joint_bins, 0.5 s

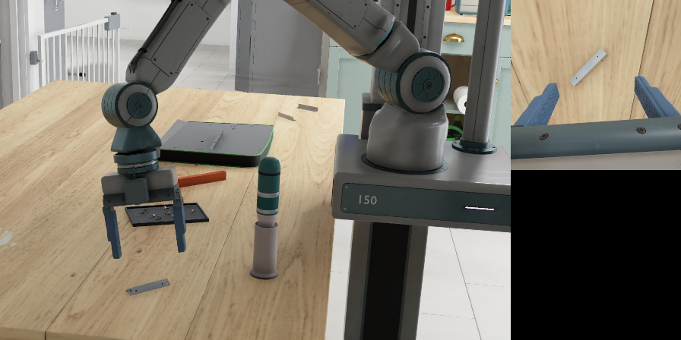R joints 66 48 18 92 -2 44 -55, 424 -410 69, 13 17 -98, -7 98 17, 92. Torso joints 505. Base. Camera 1640 -133 581, -95 -9 -29, -11 99 4

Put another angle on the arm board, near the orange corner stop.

156 141 158 126 121 127 56 213 128 128 128 128
